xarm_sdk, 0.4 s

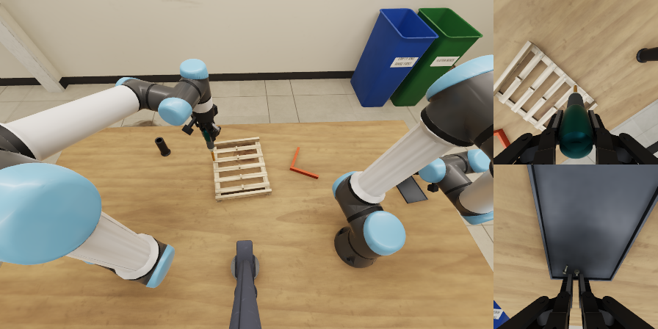R 365 -736 31, 39 9 -91, -21 98 0, 8. L 461 131 209, 0 1 -100, 64 77 1, 37. Camera -91 -2 850, 53 -2 -85, -3 -100 0
right.set_servo_cartesian([364.8, -736.4, 30.5, 179.8, 23.8, -167.7])
right.set_gripper_position(79)
left.set_servo_cartesian([460.5, 131.0, 208.6, 179.7, -0.1, 140.3])
left.set_gripper_position(364)

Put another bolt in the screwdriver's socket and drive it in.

right.set_servo_cartesian([364.8, -736.4, 30.4, 179.8, 23.8, -167.7])
right.set_gripper_position(89)
left.set_servo_cartesian([460.8, 131.1, 205.6, 179.7, -0.2, 140.3])
left.set_gripper_position(271)
